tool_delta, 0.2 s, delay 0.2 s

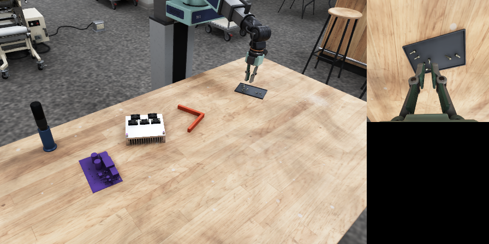R 361 657 1232, -4 100 -4, 75 1 -66, 13. Base. Camera 723, 3 61 79, 100 -4 0

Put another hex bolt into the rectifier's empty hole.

R507503531500499499500
